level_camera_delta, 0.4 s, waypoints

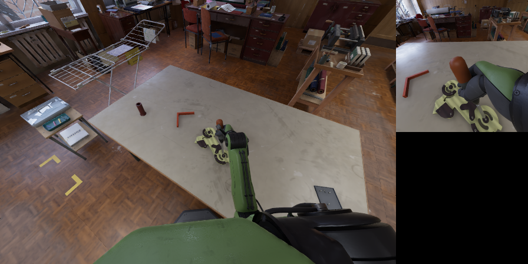R 103 594 419, -51 80 30, 62 11 78, 1, tips 16 47 121, 24 64 124, 7 62 124, -10 44 57. Base. Head -5 54. Camera 1507, 0 81 59, 100 0 0

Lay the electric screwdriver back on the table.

R501454502509500500499t498518491i499494498m499491496r500499499 B500500500
